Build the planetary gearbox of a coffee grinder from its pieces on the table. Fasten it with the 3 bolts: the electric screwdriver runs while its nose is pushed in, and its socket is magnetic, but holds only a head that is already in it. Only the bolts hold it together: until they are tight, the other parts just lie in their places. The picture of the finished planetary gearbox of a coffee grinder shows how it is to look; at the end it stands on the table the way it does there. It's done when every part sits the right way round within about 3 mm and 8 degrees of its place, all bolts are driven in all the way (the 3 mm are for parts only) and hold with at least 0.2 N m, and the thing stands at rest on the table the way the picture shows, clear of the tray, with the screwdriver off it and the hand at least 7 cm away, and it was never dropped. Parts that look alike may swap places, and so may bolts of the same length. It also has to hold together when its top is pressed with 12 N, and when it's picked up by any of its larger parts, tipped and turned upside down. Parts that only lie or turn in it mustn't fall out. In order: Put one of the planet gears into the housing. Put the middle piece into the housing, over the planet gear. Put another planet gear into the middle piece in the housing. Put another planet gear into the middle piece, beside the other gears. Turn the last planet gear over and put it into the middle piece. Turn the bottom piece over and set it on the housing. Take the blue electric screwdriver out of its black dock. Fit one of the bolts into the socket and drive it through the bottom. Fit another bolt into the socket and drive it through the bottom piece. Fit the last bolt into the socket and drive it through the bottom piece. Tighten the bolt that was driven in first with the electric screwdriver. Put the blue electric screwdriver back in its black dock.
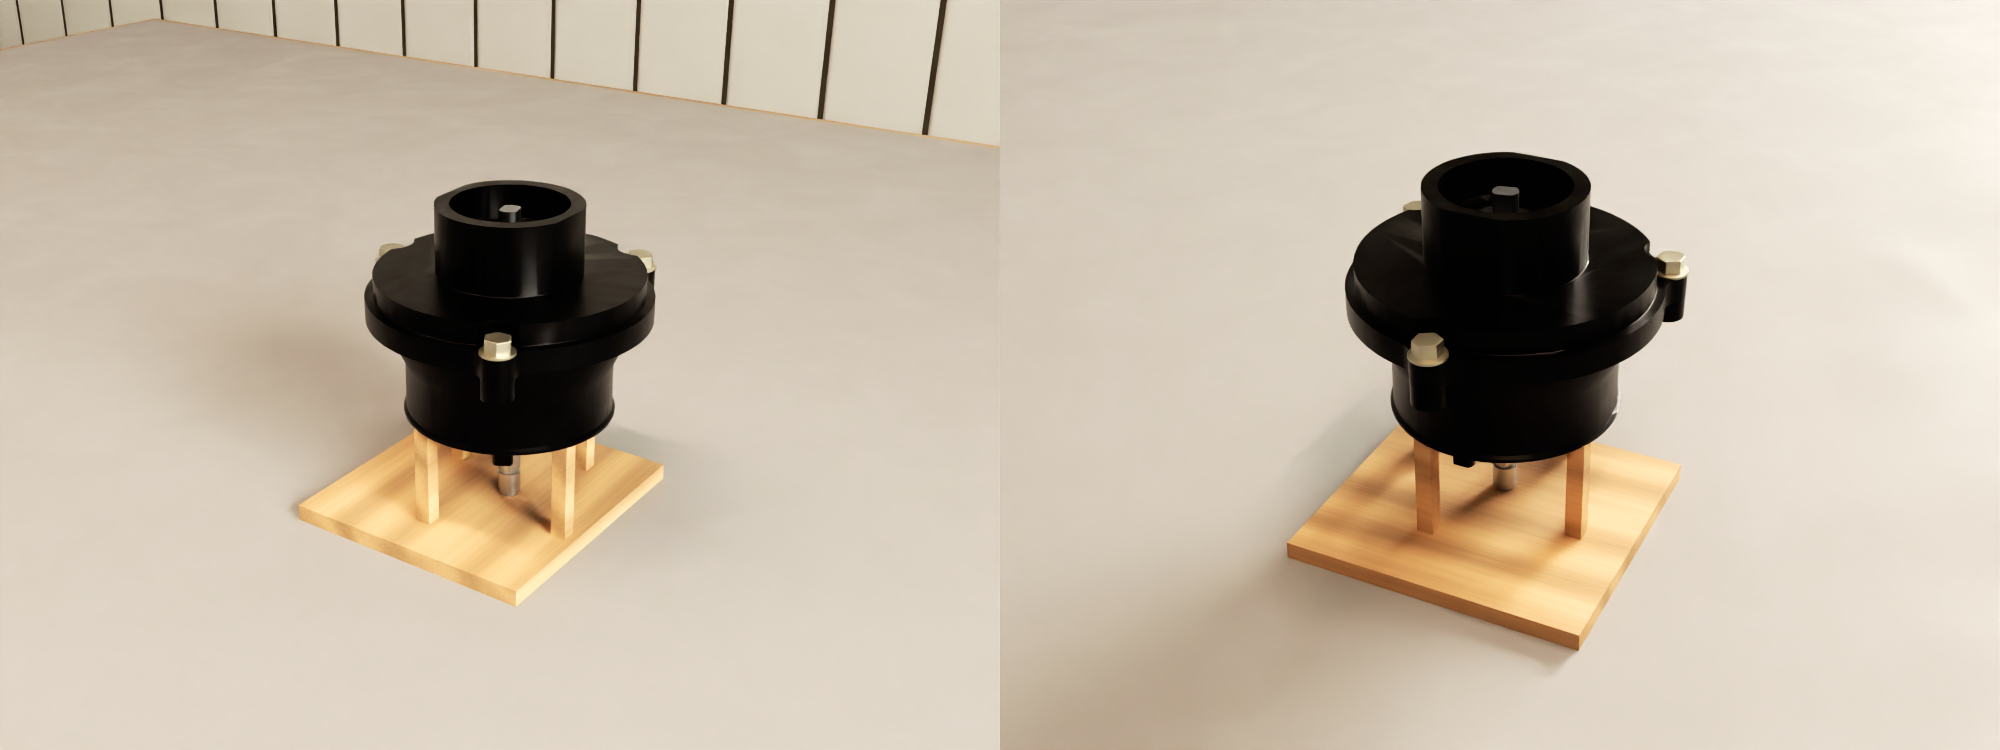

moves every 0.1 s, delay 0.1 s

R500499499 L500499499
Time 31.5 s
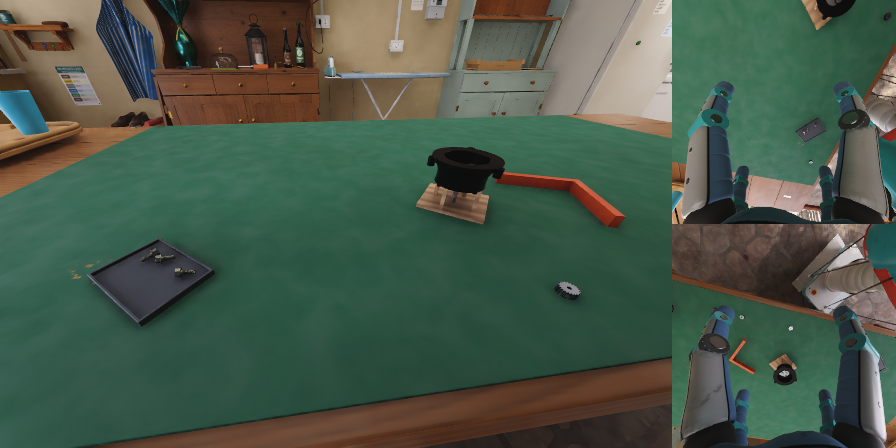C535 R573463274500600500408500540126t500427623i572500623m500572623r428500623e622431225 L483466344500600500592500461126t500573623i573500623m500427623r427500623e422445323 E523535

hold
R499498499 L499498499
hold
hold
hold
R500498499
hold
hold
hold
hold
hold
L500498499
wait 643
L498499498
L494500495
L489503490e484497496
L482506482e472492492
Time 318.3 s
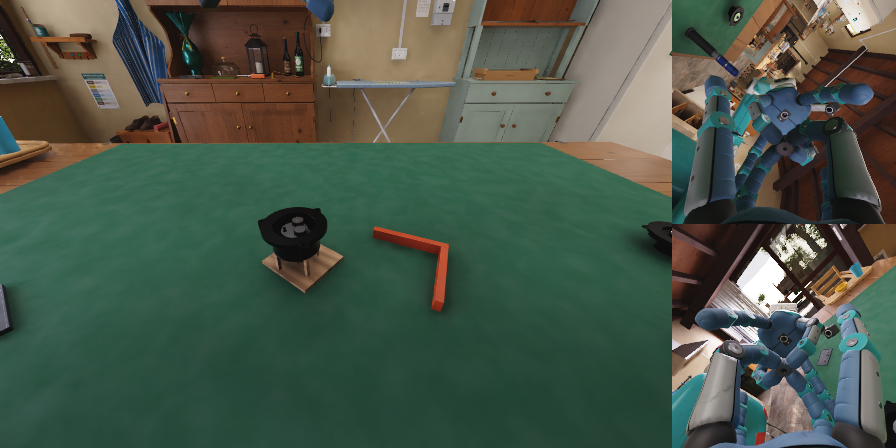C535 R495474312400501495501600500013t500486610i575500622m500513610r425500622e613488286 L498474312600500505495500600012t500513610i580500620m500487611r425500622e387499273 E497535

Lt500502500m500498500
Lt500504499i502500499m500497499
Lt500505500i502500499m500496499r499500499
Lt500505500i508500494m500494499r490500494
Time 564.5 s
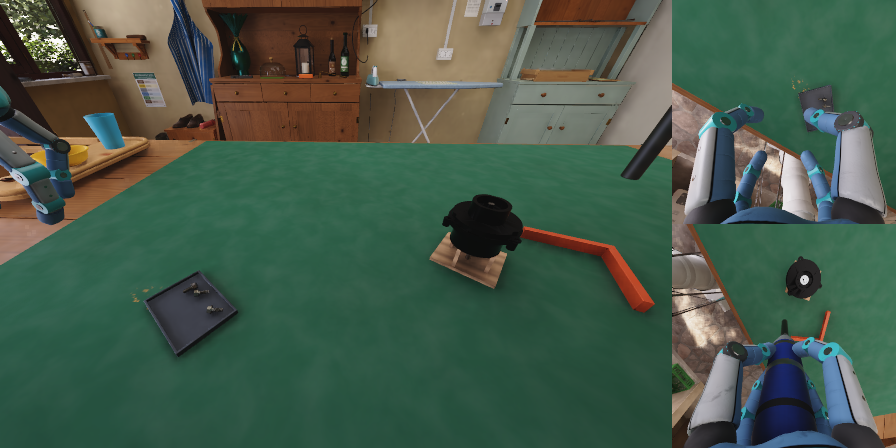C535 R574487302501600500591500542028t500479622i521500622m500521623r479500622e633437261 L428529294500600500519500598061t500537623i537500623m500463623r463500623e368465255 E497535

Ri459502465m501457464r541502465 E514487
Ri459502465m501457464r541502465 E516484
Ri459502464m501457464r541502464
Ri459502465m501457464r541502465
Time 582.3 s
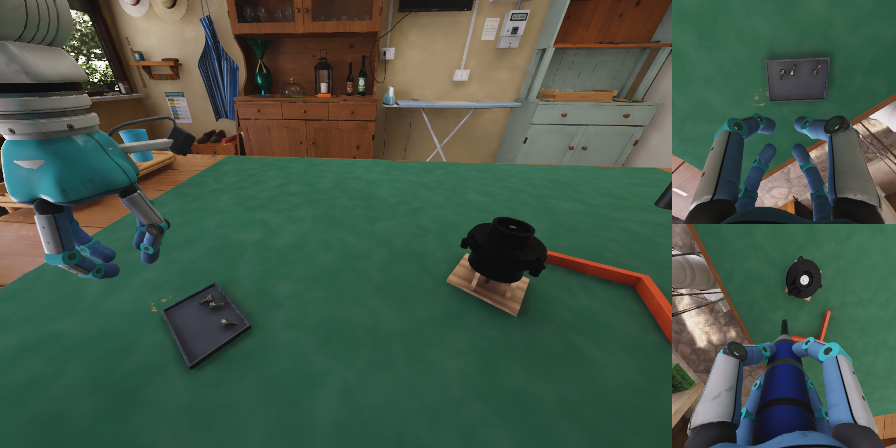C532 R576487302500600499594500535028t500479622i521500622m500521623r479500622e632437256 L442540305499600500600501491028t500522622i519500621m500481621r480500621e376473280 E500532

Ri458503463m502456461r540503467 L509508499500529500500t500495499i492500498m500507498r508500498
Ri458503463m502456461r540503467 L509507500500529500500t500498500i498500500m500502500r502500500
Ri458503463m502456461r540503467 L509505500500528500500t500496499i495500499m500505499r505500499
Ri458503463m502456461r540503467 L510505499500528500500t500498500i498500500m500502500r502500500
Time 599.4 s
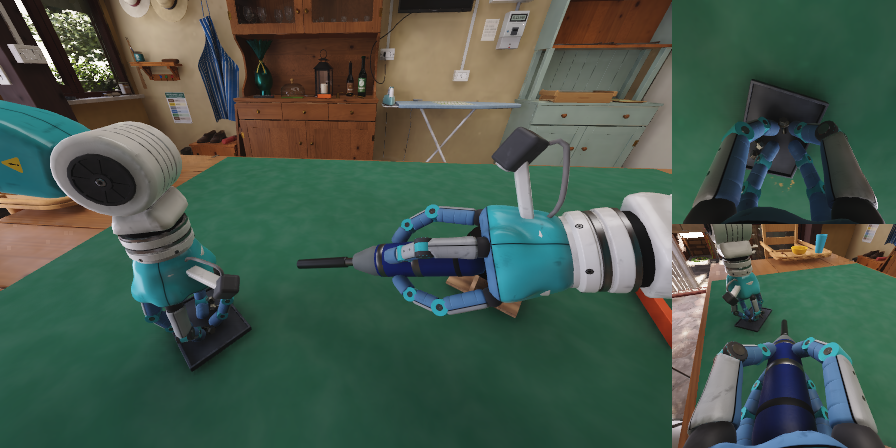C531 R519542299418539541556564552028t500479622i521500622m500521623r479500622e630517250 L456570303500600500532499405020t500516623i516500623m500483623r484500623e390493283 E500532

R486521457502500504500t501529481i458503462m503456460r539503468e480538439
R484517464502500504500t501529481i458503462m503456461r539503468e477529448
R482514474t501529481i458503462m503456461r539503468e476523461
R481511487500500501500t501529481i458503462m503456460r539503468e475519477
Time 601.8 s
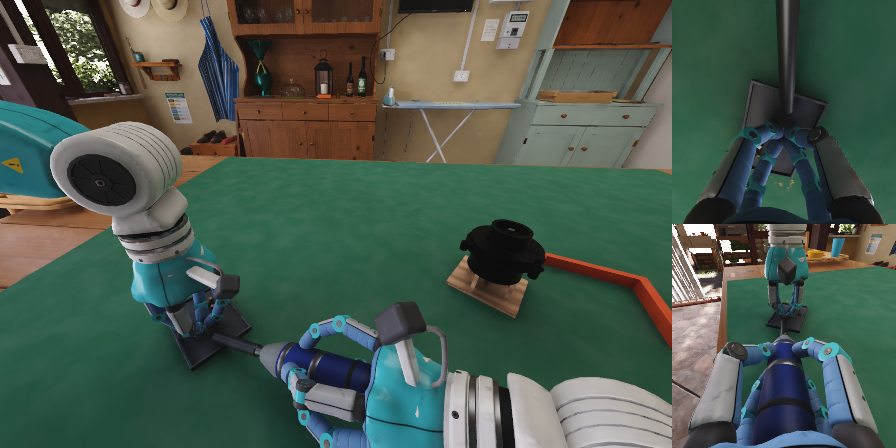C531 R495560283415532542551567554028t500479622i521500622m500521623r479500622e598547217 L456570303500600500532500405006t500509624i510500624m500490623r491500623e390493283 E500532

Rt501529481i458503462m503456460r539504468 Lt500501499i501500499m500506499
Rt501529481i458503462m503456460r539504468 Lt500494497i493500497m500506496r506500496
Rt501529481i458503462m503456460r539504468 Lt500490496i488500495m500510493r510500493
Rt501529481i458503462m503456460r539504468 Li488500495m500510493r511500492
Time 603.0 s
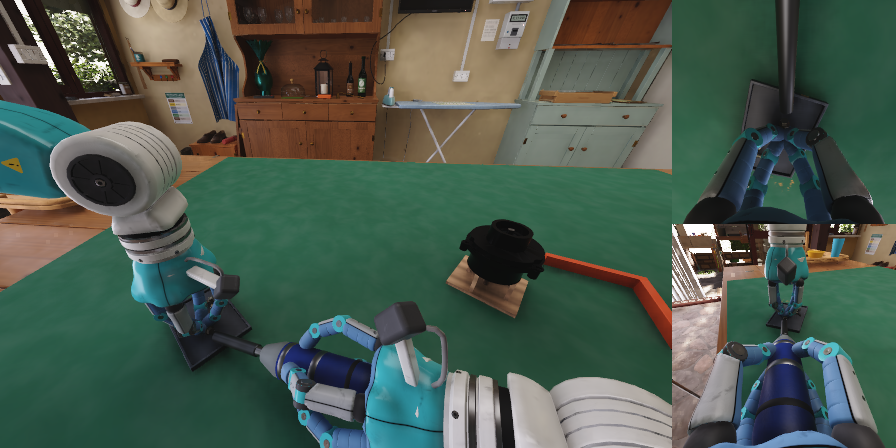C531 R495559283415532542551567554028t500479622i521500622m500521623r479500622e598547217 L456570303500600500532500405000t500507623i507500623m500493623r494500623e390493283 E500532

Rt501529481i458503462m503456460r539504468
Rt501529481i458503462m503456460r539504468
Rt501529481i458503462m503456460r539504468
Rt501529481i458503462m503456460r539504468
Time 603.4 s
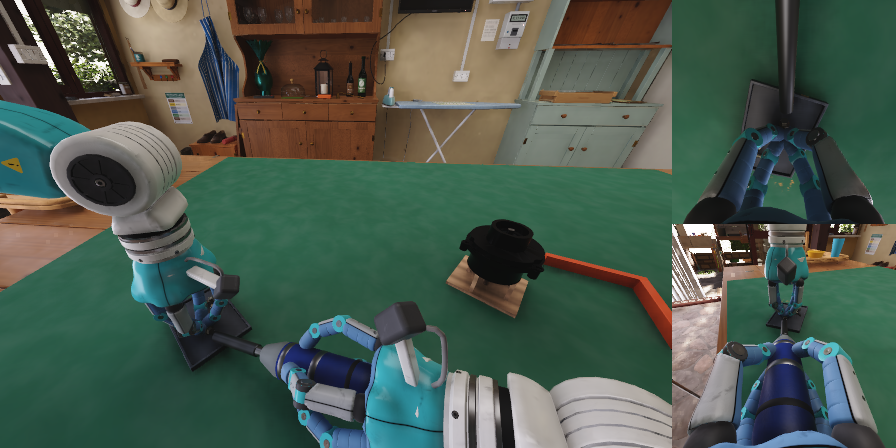C531 R495559283415532542551567554028t500479622i521500622m500521623r479500622e598547217 L456570303500600500532500405000t500507623i507500623m500493623r494500623e390493283 E500532

Rt501529481i458503462m503456460r539504468
Rt501529481i458503462m503456460r539504468
Rt501529481i458503462m503456460r539504468
Rt501529481i458503462m503456460r539504468
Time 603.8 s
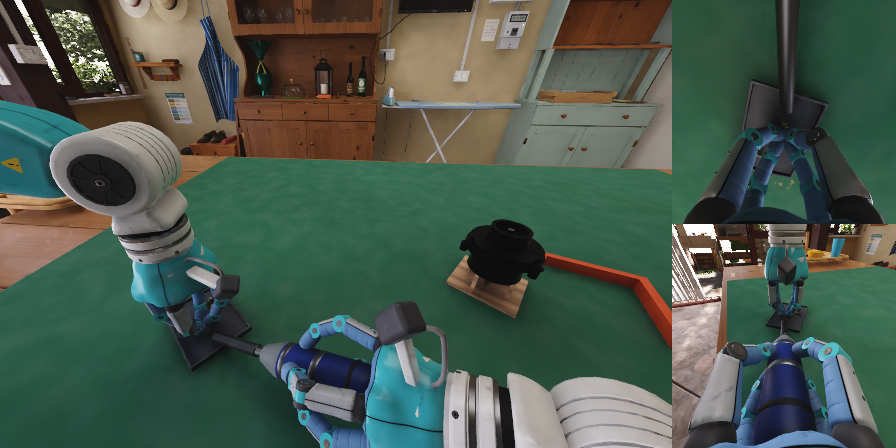C531 R495559283415532542551567554028t500479622i521500622m500521623r479500622e598547217 L456570303500600500532500405000t500507623i507500623m500493623r494500623e390493283 E500532

Rt501529481i458503462m503456460r539504468
Rt501529481i458503462m502456460r539504468
Rt501529481i458503462m502456460r539504468
Rt501529481i458503462m502456460r539504468
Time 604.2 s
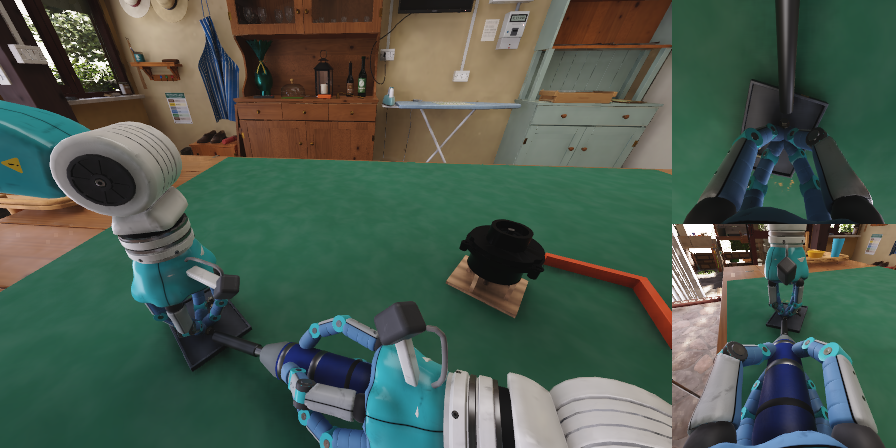C531 R495559283415532542551567554028t500479622i521500622m500521623r479500622e598547217 L456570303500600500532500405000t500507623i507500623m500493623r494500623e390493283 E500532

Rt501529481i458503462m502456460r539504468
Rt501529481i458503462m502456460r539504468
Rt501529481i458503462m502456460r539504468
Rt501529481i458503462m502456460r539504468
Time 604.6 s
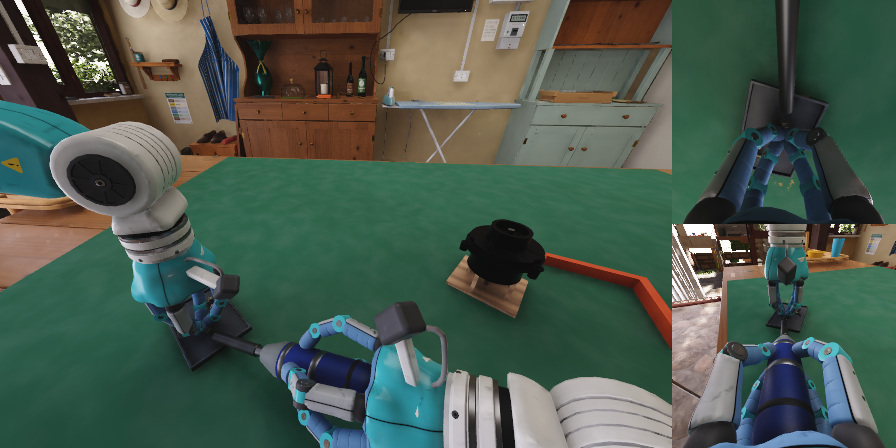C531 R495559283415532542551567554028t500479622i521500622m500521623r479500622e598547217 L456570303500600500532500405000t500507623i507500623m500493623r494500623e390493283 E500532

Rt501529481i458503462m502456460r539504468
Rt501529481i458503462m502456460r539504468
Rt501529481i458503462m502456460r539504468
Rt501529481i458503462m502456460r539504468
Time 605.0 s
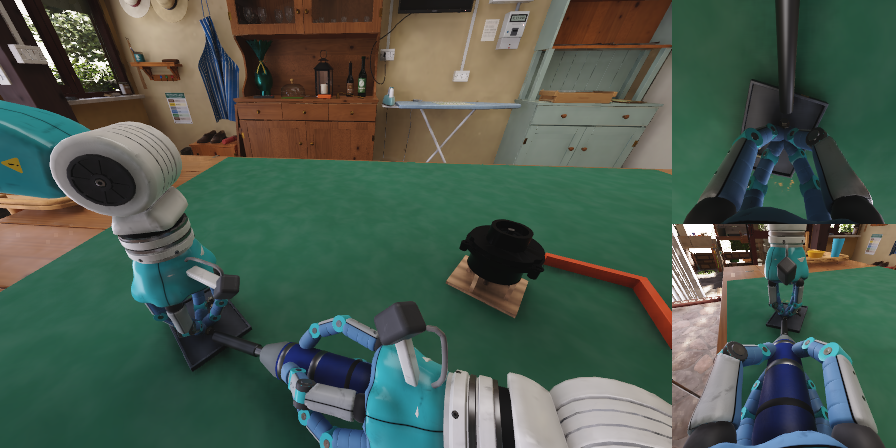C531 R495559283415532542551567554028t500479622i521500622m500521623r479500622e598547217 L456570303500600500532500405000t500507623i507500623m500493623r494500623e390493283 E500532

Rt501529481i458503462m502456460r539504468
Rt501529481i458503462m502456460r539504468
Rt501529481i458503462m502456460r539504468
Rt501529481i458503462m502456460r539504468
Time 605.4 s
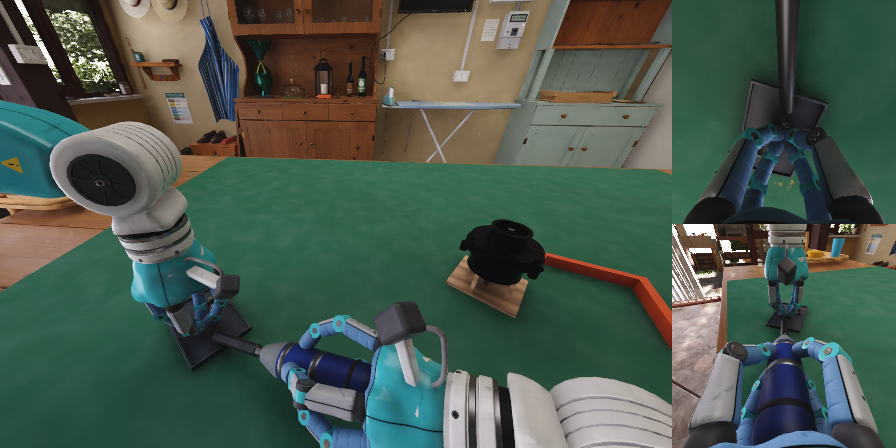C531 R495559283415532542551567554028t500479622i521500622m500521623r479500622e598547217 L456570303500600500532500405000t500507623i507500623m500493623r494500623e390493283 E500532

Rt501529481i458503462m502456460r539504468
Rt501529481i458503462m502456460r539504468
Rt501529481i458503462m502456460r539504468
Ri458503462m502456460r539504468
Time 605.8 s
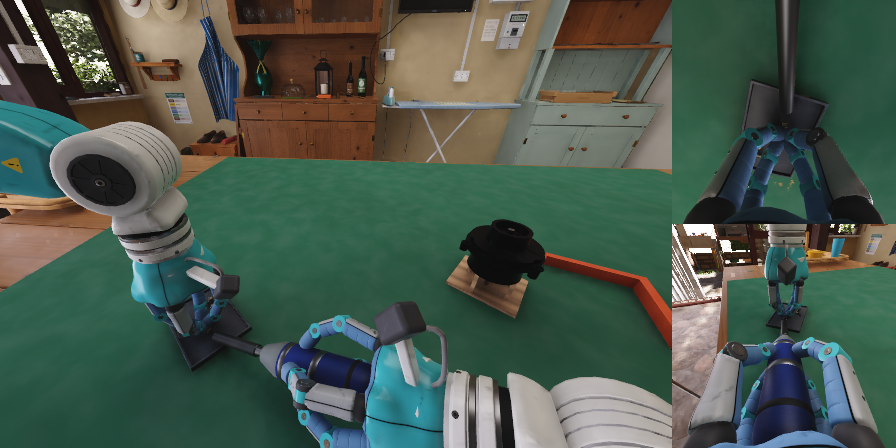C531 R495559283415532542551567554028t500479622i521500622m500521623r479500622e598547217 L456570303500600500532500405000t500507623i507500623m500493623r494500623e390493283 E500532

Ri458503462m502456460r539504468
Ri458503462m502456460r539504468
Ri458503462m502456460r539504468
Ri458503463m502456460r539504468
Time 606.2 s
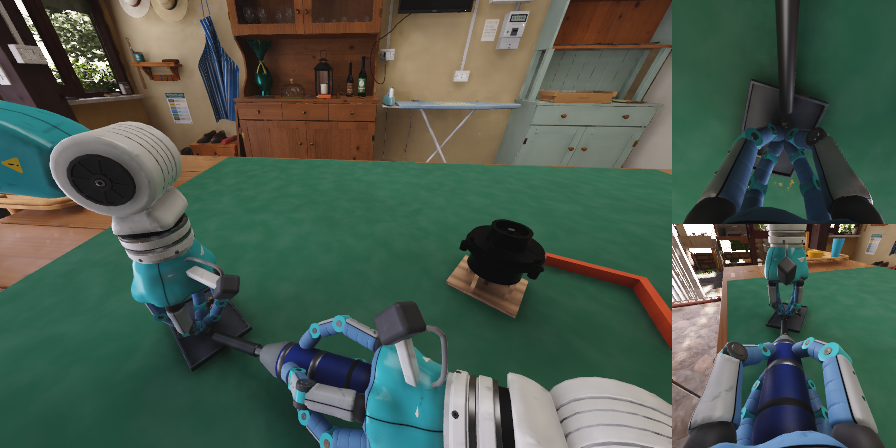C531 R495559283415532542551567554028t500479622i521500622m500521623r479500622e598547217 L456570303500600500532500405000t500507623i507500623m500493623r494500623e390493283 E500532

Ri458503463m502456460r539504468
Ri458503463m502456460r539504468
Ri458503463m502456460r539504468
Ri458503463m502456460r539504468
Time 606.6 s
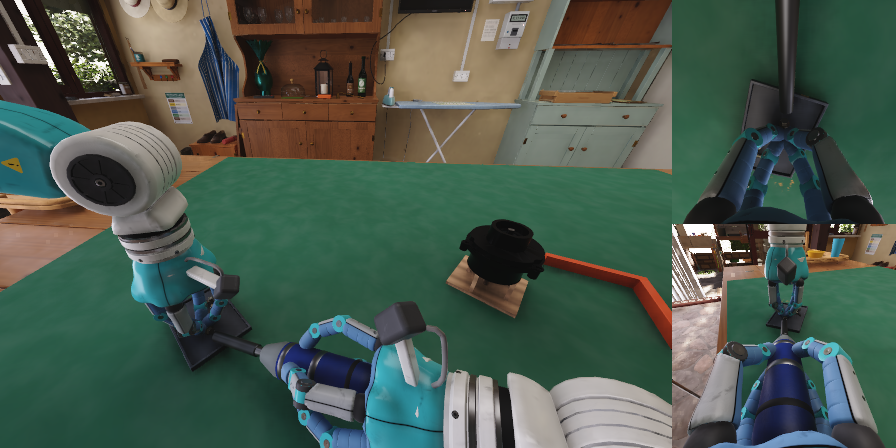C531 R495559283415532542551567554028t500479622i521500622m500521623r479500622e598547217 L456570303500600500532500405000t500507623i507500623m500493623r494500623e390493283 E500532

Ri458503463m502456460r539504468
Ri458503463m502456460r539504468
Ri458503463m502456460r539504468
Ri458503463m502456460r539504468
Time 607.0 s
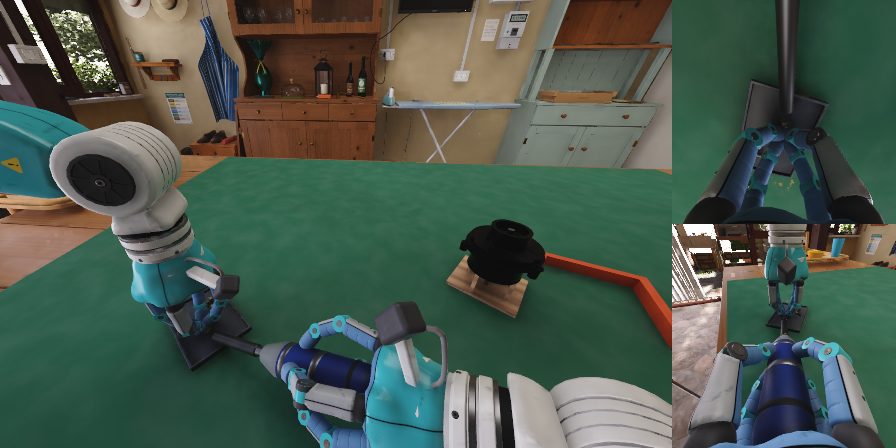C531 R495559283415532542551567554028t500479622i521500622m500521623r479500622e598547217 L456570303500600500532500405000t500507623i507500623m500493623r494500623e390493283 E500532

Ri458503463m502456460r539504468
Ri458503463m502456460r539504468
Ri458503463m502456460r539504468
Ri458503463m502456460r539504468
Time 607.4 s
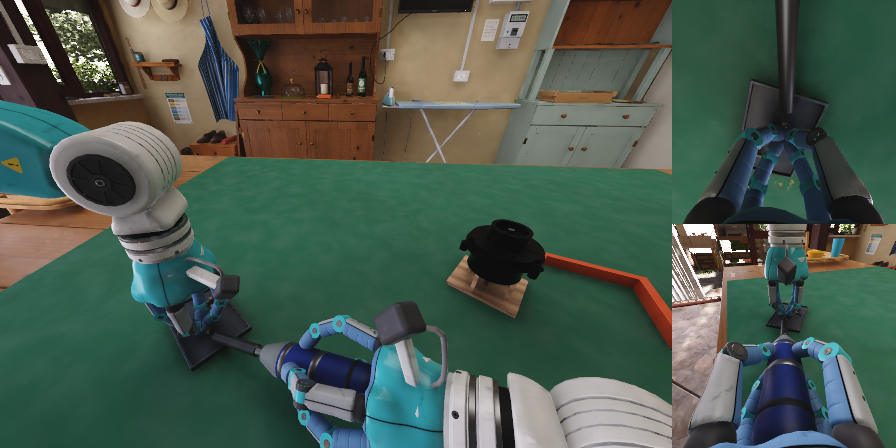C531 R495559283415532542551567554028t500479622i521500622m500521623r479500622e598547217 L456570303500600500532500405000t500507623i507500623m500493623r494500623e390493283 E500532

Ri458503463m502456460r539504468
Ri458503463m502456460r539504468
Ri458503463m502456460r539504468
Ri458504463m502456460r539504468
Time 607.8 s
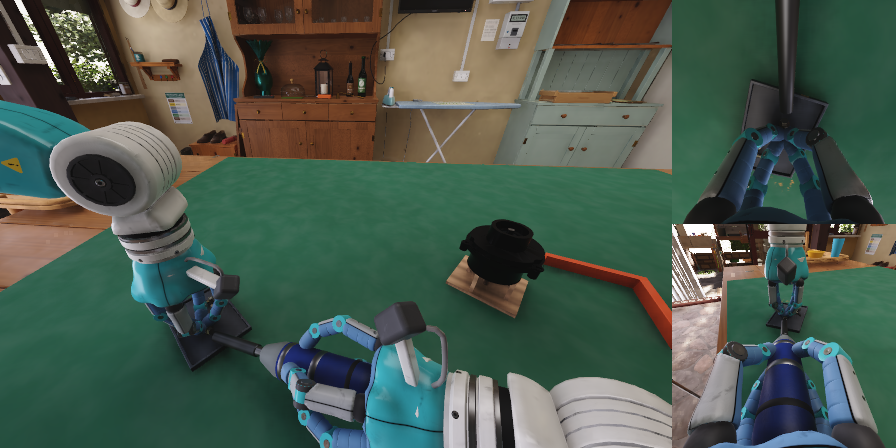C531 R495559283415532542551567554028t500479622i521500622m500521623r479500622e598547217 L456570303500600500532500405000t500507623i507500623m500493623r494500623e390493283 E500532

Ri458504463m502456460r539504468
Ri458504463m502456460r539504468
Ri458504463m502456460r539504468
Ri458504463m502456460r539504468
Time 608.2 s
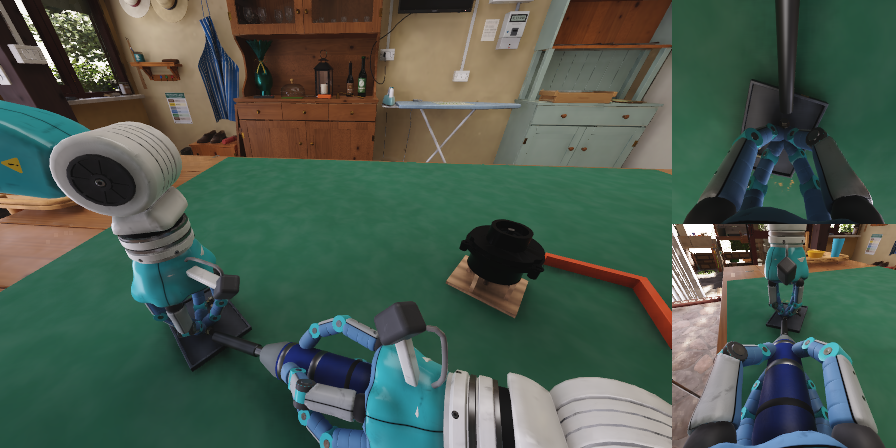C531 R495559283415532542551567554028t500479622i521500622m500521623r479500622e598547217 L456570303500600500532500405000t500507623i507500623m500493623r494500623e390493283 E500532

Ri458504463m502456460r539504468
Ri458504463m502456460r539504468
Ri458504463m502456460r539504468
Ri458504463m502456460r539504468
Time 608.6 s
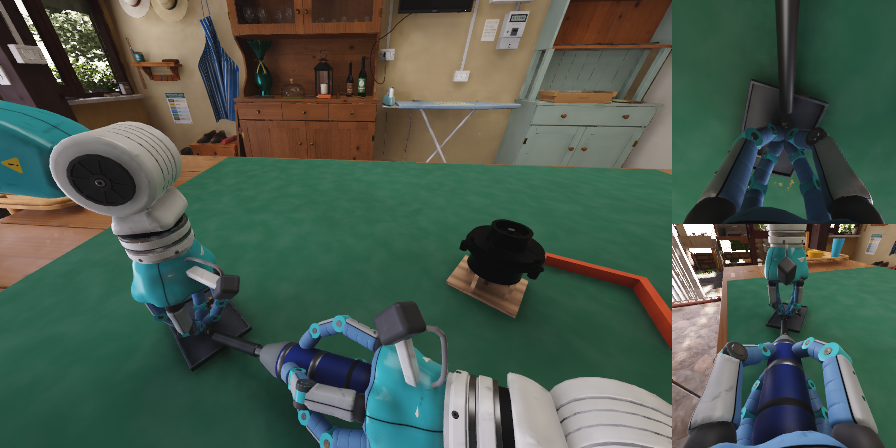C531 R495559283415532542551567554028t500479622i521500622m500521623r479500622e598547217 L456570303500600500532500405000t500507623i507500623m500493623r494500623e390493283 E500532

Ri458504463m502456460r539504468
Ri458504463m502456460r539504468
Ri458504463m502456460r539504468
Ri458504463m502456460r539504468
Ri458504463m502456460r539504468
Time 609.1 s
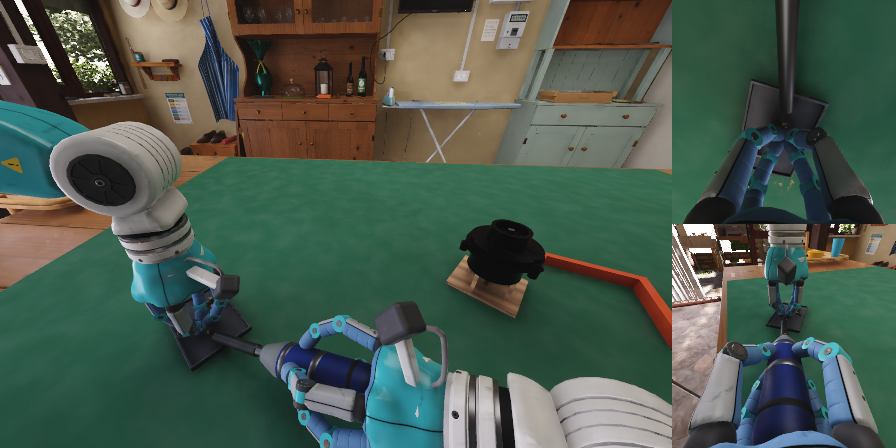C531 R495559283415532542551567554028t500479622i521500622m500521623r479500622e598547217 L456570303500600500532500405000t500507623i507500623m500493623r494500623e390493283 E500532

Ri458504463m502456460r539504468
Ri458504463m502456460r539504468
Ri458504463m502456460r539504468
Rt501528482i458504463m502456460r539504468
Rt501528482i458504463m502456460r539504468
Ri458504463m502456460r539504468
Ri458504463m502456460r539504468
Ri458504463m502456460r539504468
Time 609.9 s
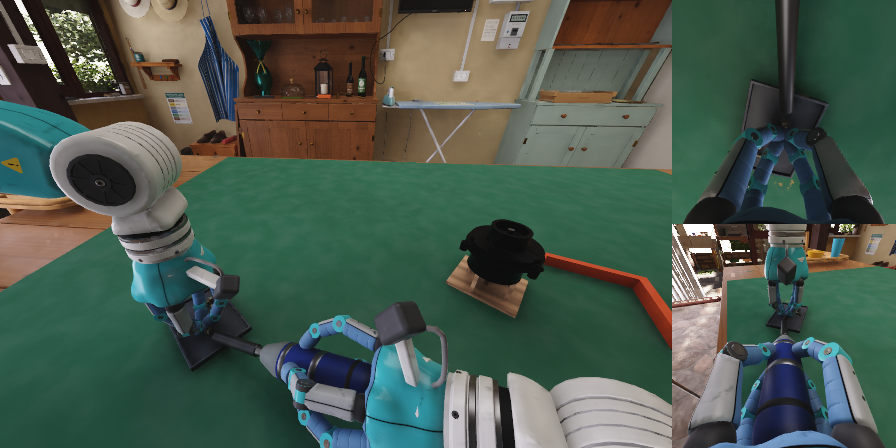C531 R495559283415532542551567554028t500479622i521500622m500521623r479500622e598547217 L456570303500600500532500405000t500507623i507500623m500493623r494500623e390493283 E500532

Ri458504463m502456460r539504468
Ri458504463m502456460r539504468
Ri458504463m502456460r539504468
Ri458504463m502456460r539504468
Ri458504463m502456460r539504468
Ri458504463m502456460r539504468
Ri458504463m502456460r539504468
Ri458504463m502456460r539504468
Ri458504463m502456460r539504468
Ri458504463m502456460r539504468
Ri458504463m502456460r539504468
Ri458504463m502456460r539504468
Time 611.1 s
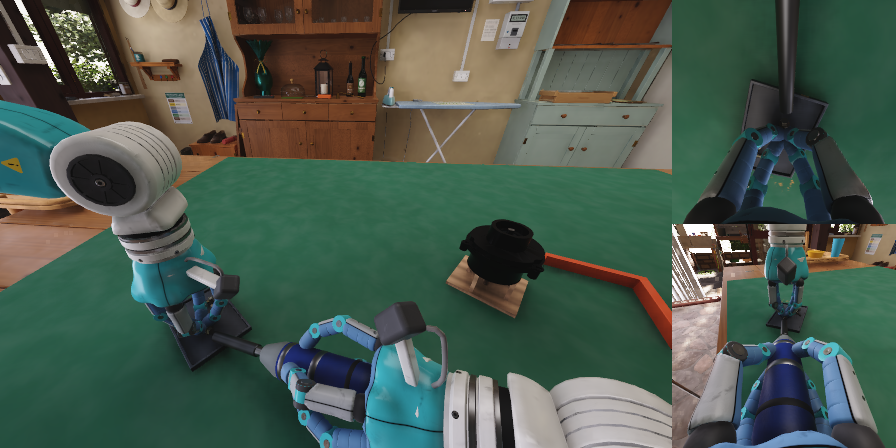C531 R495559283415532542551567554028t500479622i521500622m500521623r479500622e598547217 L456570303500600500532500405000t500507623i507500623m500493623r494500623e390493283 E500532

Ri458504463m502456460r539504468
Ri458504463m502456460r539504468
Ri458504463m502456460r539504468
Ri458504463m502456460r539504468
Ri458504463m502456460r539504468
Rt501528482i458504463m502456460r539504468
Rt501528482i458504463m502456460r539504468
Rt501528482i458504463m502456460r539504468
Rt501528482i458504463m502456460r539504468
Rt501528482i458504463m502456460r539504468
Rt501528482i458504463m502456460r539504468
Rt501528482i458504463m502456460r539504468
Rt501528482i458504463m502456460r539504468
Rt501528482i458504463m502456460r539504468
Rt501528482i458504463m502456460r539504468
Rt501528482i458504463m502456460r539504468
Rt501528482i458504463m502456460r539504468
Rt501528482i458504463m502456460r539504468
Rt501528482i458504463m502456460r539504468
Rt501528482i458504463m502456460r539504468
Rt501528482i458504463m502456460r539504468
Rt501528482i458504463m502456460r539504468
Rt501528482i458504463m502456460r539504468
Rt501528482i458504463m502456460r539504468
Rt501528482i458504463m502456460r539504468
Rt501528482i458504463m502456460r539504468
Rt501528482i458504463m502456460r539504468
Rt501528482i458504463m502456460r539504468
Rt501528482i458504463m502456460r539504468
Rt501528482i458504463m502456460r539504468
Rt501528482i458504463m502456460r539504468
Rt501528482i458504463m502456460r539504468
Rt501528482i458504463m502456460r539504468
Rt501528482i458504463m502456460r539504468
Rt501528482i458504463m502456460r539504468
Rt501528482i458504463m502456460r539504468
Rt501528482i458504463m502456460r539504468
Rt501528482i458504463m502456460r539504468
R500497499t501528482i458504463m502456460r539504468
R498495499500501500500t501528482i458504463m502456460r539504468
R496494500500502500500t501528482i458504463m502456460r539504468
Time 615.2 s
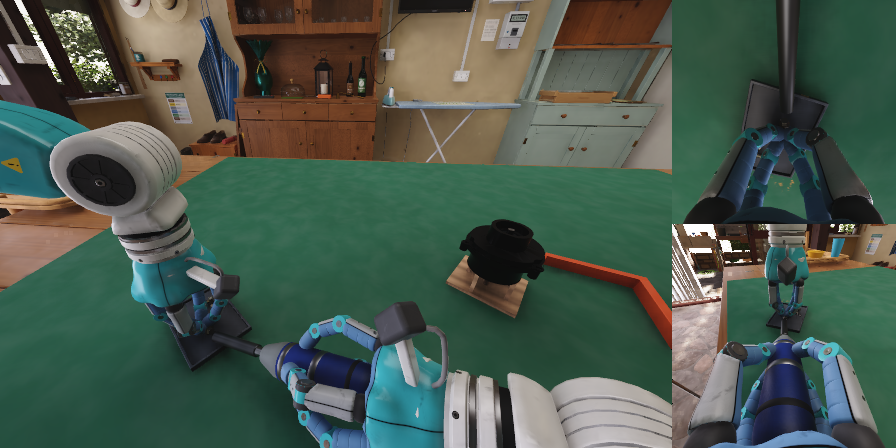C531 R495559283415532542551567554028t500479622i521500622m500521623r479500622e598547217 L456570303500600500532500405000t500507623i507500623m500493623r494500623e390493283 E500532

R495494500499502500500t501528482i458504463m502456460r539504468 L499498499
R495495501t501528482i458504463m502456460r539504468
R496497501500501500500t501528482i458504463m502456460r539504468e490503495
R496499501t501528482i458504463m502456460r539504468
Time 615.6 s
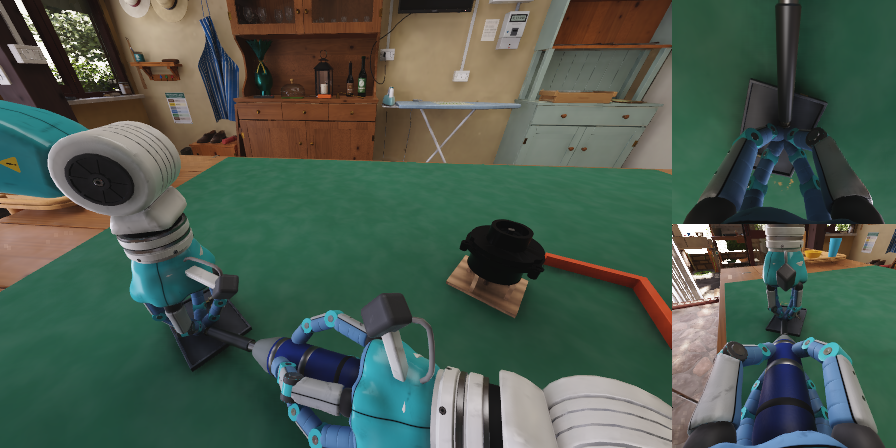C531 R493558284416532544553567552028t500479622i521500622m500521623r479500622e594549215 L456569303500600500532500405000t500507623i507500623m500493623r494500623e390493283 E500532

R496499501t501528482i458504463m502456460r539504468e490502495
R497498501t501528482i458504463m502456460r539504468
R496499501t501528482i458504463m502456460r539504468
R496499501t501528482i458504463m502456460r539504468 L501499499
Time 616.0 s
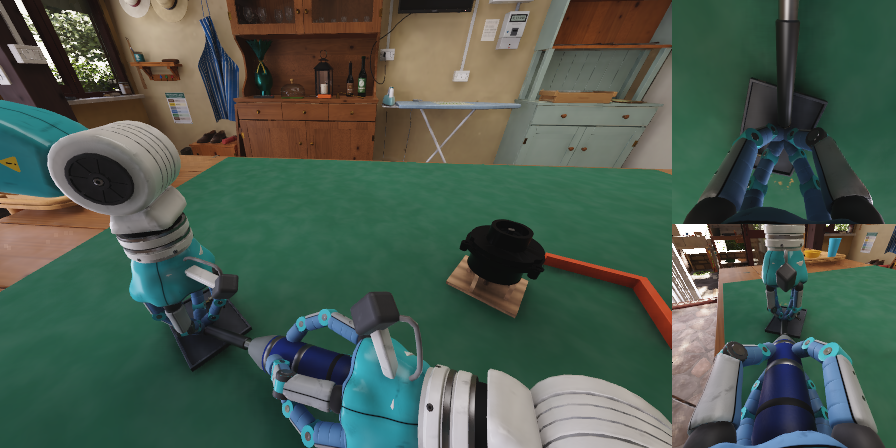C531 R491558284416532544553567552028t500479622i521500622m500521623r479500622e590549213 L455569303500600500532500405000t500507623i507500623m500493623r494500623e390493283 E500532

R495499501i458504463m502456460r539504468
R495500501t501528482i458504463m502456461r539504468
R495500501t501528482i458504463m502456461r539504468
Rt501528482i458504464m502456461r539504469
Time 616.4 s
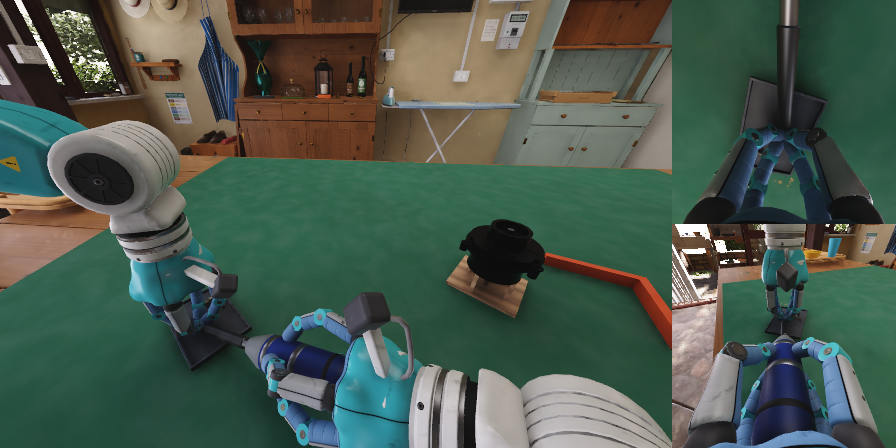C531 R490559285416532544553567552028t500479622i521500622m500521623r479500622e589550214 L455569303500600500532500405000t500506623i507500623m500493623r494500623e389493283 E500532

Rt501528482i458504463m502456461r539504468
Rt501528482i458504463m502456461r539504468 L502500499
Rt501528482i458504463m502456461r539504468
Rt501528482i458504463m503456461r539504468
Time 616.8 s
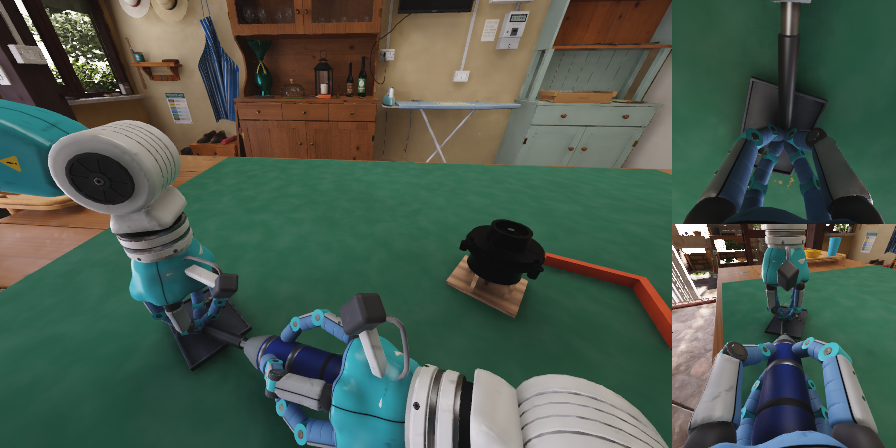C531 R490559285416532544553567552028t500479622i521500622m500521623r479500622e588550214 L455569303500600500532500405000t500506623i507500623m500493623r494500623e390493283 E500532

Rt501528482i458504463m502456461r539504468
Rt501528482i458504463m502456461r539504468
Rt501528482i458504463m502456461r539505468
Rt501528482i458504463m502456461r539505468
R499497500t501528482i458504463m502456461r539505468
R500497499t501528482i458504463m502456461r539505468 Li491500495m500509495r510500494
R501497499t501528482i458504463m502456461r539505468 Lt500497498i494500497m500506497r506500496
R501496499t501528482i458504463m502456461r539505468 Lt500505500i504500499m500497499r496500499
R501496499t501528482i458504463m502456461r539505468 Lt500508500i507500500m500493500r493500500
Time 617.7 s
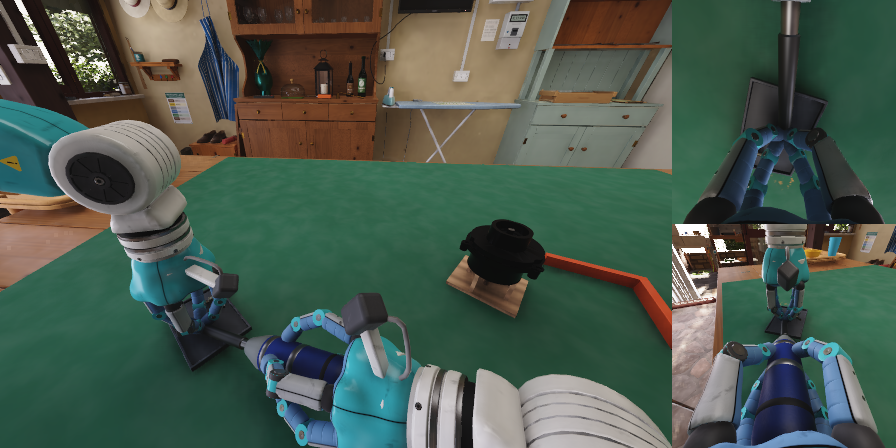C531 R490559285416532544553567552028t500479622i521500622m500521623r479500622e589550214 L456569303500600500532500405000t500506623i507500623m500493623r494500623e390493283 E500532

R501497499t501528482i458504463m502456461r539505468 Lt500508501r493500500
Rt501528482i458504463m502456461r539505468 Lt500507502
Rt501528482i458504463m502456461r539505468 L500499499t500505502
Rt501528482i458504463m502456461r539505468 Lt500504501
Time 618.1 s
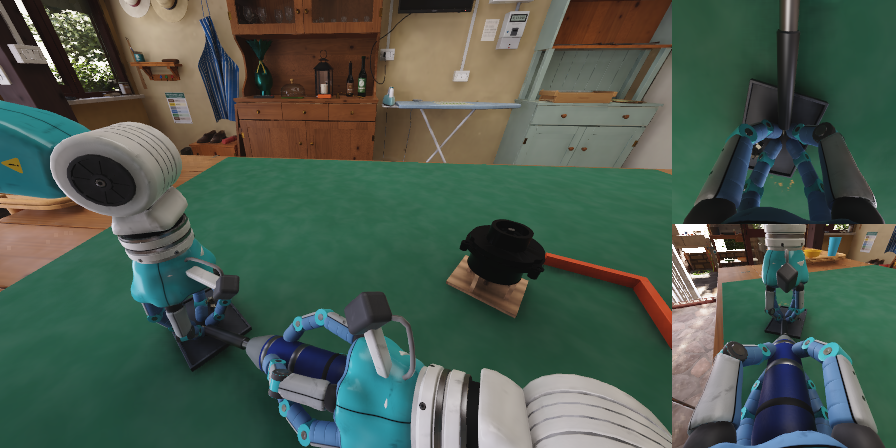C531 R490559284416532544553567552028t500479622i521500622m500521623r479500622e589550213 L456570303500600500532500405013t500514623i513500622m500487623r487500623e390493283 E500532

Rt501528482i458504463m502456461r539505468 Lt500506500i504500500m500497500r497500500
R500497499t501528482i458504463m502456461r539505468
R501496498t501528482i458504463m502456461r539505468 Lt500505500
R504494496t501528482i458504463m502456460r539505468 L500496500i501500501
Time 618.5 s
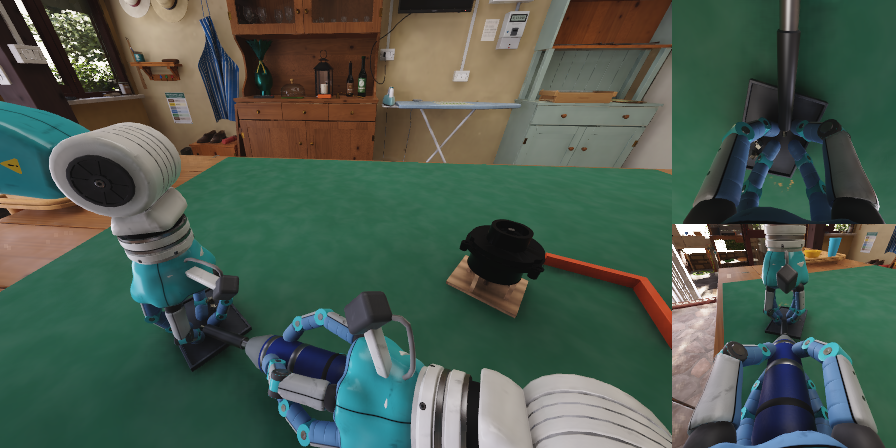C531 R490559284416532544553567552028t500479622i521500622m500521623r479500622e589550213 L456570303500600500532500405020t500518623i515500622m500485623r485500623e390493283 E500532

R506493496t501528482i458504463m502456460r539505468 L500494500t500499499i498500499m500502499r502500499
R506494497t501528482i458504463m502456460r539505468 L500491499t500494498i493500497m500507497r508500497
R504495498t501528482i458504463m502456461r539505468 L499491499t500492497i490500495m500510495r510500495
Rt501528482i458504463m502456461r539505468 L499494500i492500497m500508497r508500497
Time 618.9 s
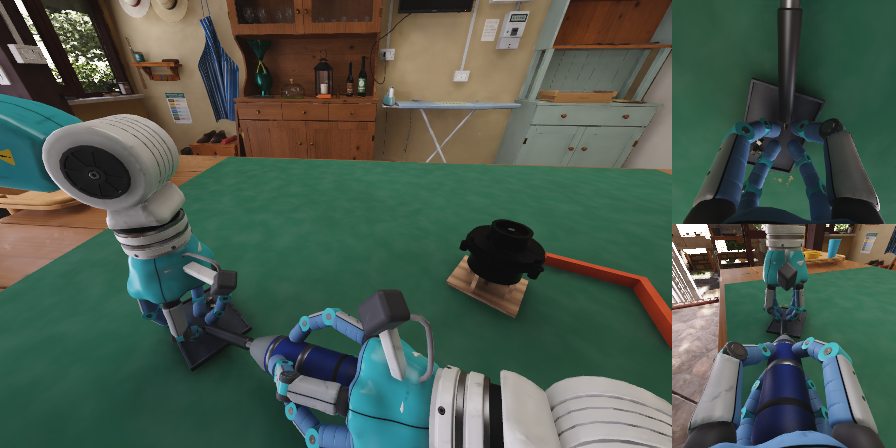C531 R493557283416532544553567552028t500479622i521500622m500521623r479500622e591549212 L456567303500600500532500405016t500517622i513500621m500488621r488500621e389492283 E500532

Rt501528482i458504463m502456460r539505468 L500497500i496500498m500504498r504500498
Rt501528482i458504463m502456460r539505468 Lt500503503i508500504m500492504r492500504
Rt501528482i458504463m502456460r539505468 Lr491500504
Rt501528482i458504463m502456461r539505468
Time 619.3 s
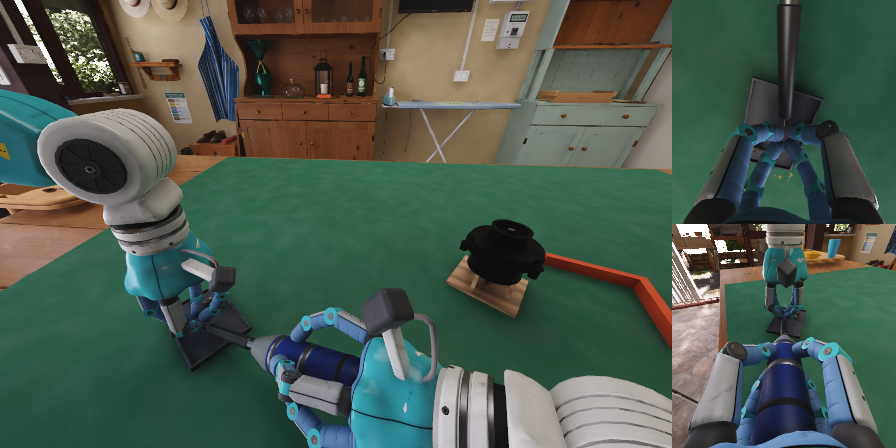C531 R493556283416532544553567552028t500479622i521500622m500521623r479500622e591549212 L455567303500600500532500405009t500514621i509500620m500491620r491500620e389492283 E500532

Rt501528482i458504463m502456461r539505468
Rt501528482i458504463m502456460r539505468
Rt501528482i458504463m502456460r539505468 Lm500499500
Rt501528482i458504463m502456460r539505468
Rt501528482i458504463m502456461r539505468
Rt501528482i458504463m502456461r539505468
R501498499t501528482i458504463m502456460r539505468
Rt501528482i458504463m502456460r539505468
